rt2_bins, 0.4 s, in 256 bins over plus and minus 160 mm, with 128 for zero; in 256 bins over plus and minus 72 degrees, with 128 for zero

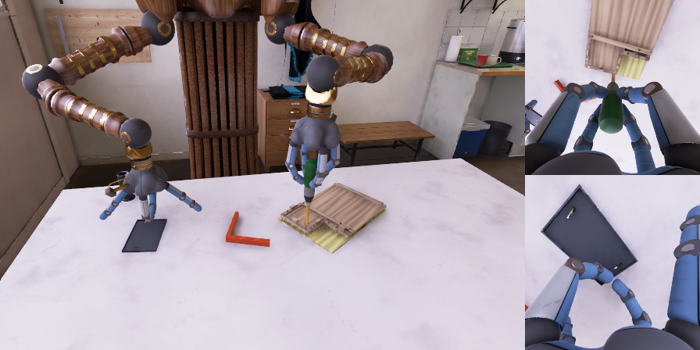R 598 -286 27, 0 0 -100, -100 4 0, 4, tips 0 -12 163, 143 0 160, 0 12 163, -146 0 157. L 743 178 202, 0 -2 -100, -2 100 -2, 30, tips 0 25 178, 26 0 178, 1 -24 178, -23 0 178. Base. Camera 1467 -108 629, -86 18 -48, 19 98 1

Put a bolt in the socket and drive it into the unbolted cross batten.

0 128 128 128 128 128 128 249 128 128 128 128 128 128 128 128 128 128 128 128 128 128 127 128 128 128 236 128 128 128 128 127 128 128 128 128 128 128 127 128 128 128
